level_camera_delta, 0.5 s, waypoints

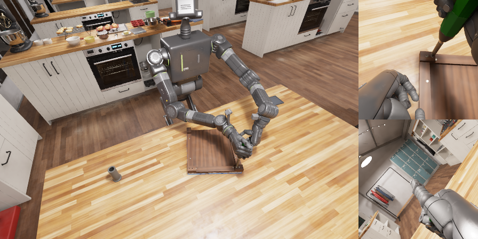R 296 629 444, 88 2 -47, -47 -2 -88, 0, tips 66 95 80, 22 42 71, 5 42 72, -11 40 72, -29 45 75. L 280 766 596, -65 72 26, -23 -52 82, 5, tips 18 -33 106, 18 -62 108, 6 -43 74, -10 -40 66, -21 -39 59. Base. Camera 850, -5 69 72, 100 7 0

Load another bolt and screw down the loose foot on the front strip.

R499460499500500500500t498500500i500501497m500501496r500500497l500500499 L500500500500500500501t500500500i500500500m500499500r500500500l500500499 B500500500
